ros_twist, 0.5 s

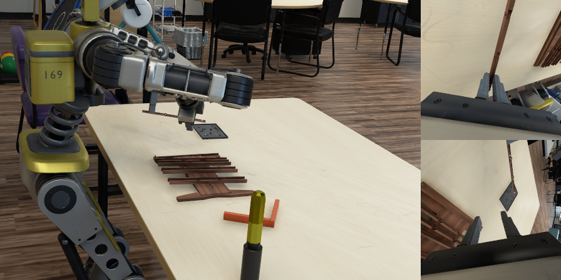R 380 92 884, 34 61 -72, 36 62 70, 44. L 322 336 843, -22 -37 -90, -18 -89 41, 9. Base. Camera -263 -1587 1481, 37 86 -34, 93 -37 7

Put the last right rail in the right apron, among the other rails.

right_twist: {linear: {x: -0.001, y: 0.000, z: 0.000}, angular: {x: 0.00, y: 0.00, z: 0.00}}
right_gripper: {position: 0.044}
left_twist: {linear: {x: -0.019, y: -0.220, z: 0.031}, angular: {x: -0.51, y: 0.04, z: -0.34}}
left_gripper: {position: 0.000}
cmd_vel: {linear: {x: 0.000, y: 0.000}, angular: {z: 0.000}}
